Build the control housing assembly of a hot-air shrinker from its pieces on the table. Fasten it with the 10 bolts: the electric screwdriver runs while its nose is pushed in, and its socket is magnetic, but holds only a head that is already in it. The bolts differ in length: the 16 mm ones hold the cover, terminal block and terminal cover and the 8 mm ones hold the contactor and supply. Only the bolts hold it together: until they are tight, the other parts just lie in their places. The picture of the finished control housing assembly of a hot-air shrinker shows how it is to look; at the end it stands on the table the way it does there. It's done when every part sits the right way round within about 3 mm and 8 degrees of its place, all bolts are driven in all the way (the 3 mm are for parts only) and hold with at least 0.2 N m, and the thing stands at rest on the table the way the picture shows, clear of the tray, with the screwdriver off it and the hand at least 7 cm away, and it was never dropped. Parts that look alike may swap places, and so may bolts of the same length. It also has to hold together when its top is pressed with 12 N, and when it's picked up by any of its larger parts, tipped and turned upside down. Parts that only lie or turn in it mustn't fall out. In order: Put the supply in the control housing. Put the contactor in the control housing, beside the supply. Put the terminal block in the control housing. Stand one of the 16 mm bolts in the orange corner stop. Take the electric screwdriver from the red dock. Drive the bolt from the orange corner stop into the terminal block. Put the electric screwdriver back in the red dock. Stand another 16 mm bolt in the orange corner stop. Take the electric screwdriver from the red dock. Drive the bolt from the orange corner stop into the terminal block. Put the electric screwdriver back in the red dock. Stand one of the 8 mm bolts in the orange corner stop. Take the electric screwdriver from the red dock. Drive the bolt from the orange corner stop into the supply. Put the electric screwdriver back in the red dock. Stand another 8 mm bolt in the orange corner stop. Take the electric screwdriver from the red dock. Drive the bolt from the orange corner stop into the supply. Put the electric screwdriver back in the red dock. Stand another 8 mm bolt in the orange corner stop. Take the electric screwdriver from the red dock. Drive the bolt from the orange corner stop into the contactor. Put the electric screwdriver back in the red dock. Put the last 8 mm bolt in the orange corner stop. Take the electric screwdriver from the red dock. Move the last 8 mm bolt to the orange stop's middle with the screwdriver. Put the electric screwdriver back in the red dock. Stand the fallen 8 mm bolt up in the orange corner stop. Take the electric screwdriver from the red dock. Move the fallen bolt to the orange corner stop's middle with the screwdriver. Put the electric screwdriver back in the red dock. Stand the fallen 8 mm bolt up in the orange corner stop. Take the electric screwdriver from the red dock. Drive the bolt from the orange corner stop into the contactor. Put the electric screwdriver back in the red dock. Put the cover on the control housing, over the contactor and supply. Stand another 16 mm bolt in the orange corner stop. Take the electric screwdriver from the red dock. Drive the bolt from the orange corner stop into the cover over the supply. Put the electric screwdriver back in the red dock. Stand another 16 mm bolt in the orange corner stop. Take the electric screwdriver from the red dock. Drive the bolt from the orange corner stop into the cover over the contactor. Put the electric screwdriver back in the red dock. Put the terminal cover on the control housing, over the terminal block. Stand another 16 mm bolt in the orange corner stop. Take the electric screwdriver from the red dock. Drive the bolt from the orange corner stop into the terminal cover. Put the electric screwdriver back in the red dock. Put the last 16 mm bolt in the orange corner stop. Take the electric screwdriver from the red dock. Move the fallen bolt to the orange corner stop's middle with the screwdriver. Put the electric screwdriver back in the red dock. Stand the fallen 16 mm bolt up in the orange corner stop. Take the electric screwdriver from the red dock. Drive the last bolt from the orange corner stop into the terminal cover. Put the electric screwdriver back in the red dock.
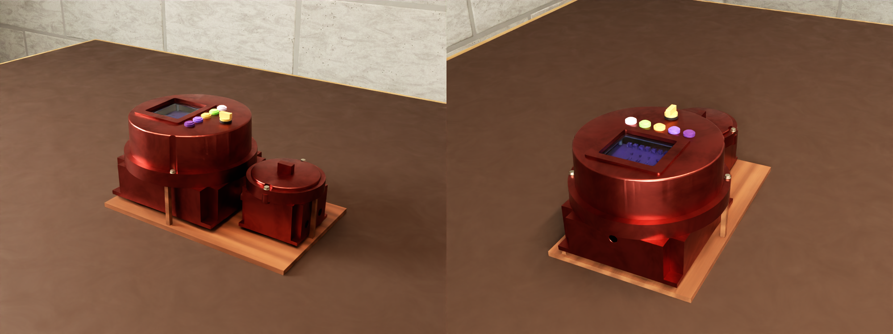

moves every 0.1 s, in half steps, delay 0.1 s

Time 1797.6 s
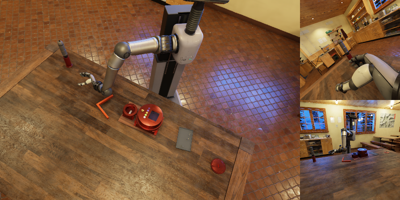C558 R415754434401517498498502600069t512498604i518580606m503580605r490581602e485684433

B559513498
B554512499
B548510500
B541509500
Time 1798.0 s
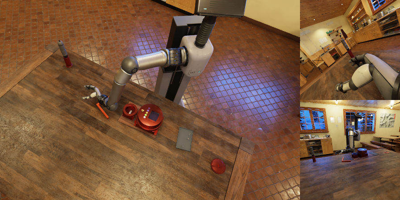C558 R426754410401517499499502600069t512498604i518580606m503580605r490581602e495684409

B533507499
B525505499
B517504500
hold
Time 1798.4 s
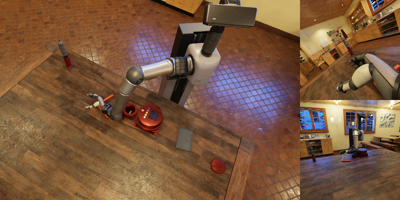C558 R432754396401517499499502600069t512498604i518580606m503580605r490581602e501684395

hold
hold
hold
hold
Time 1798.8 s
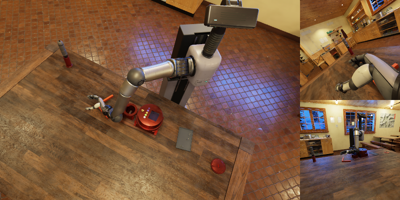C558 R433754395401517499499502600069t512498604i518580606m503580605r490581602e502684393

hold
hold
hold
hold
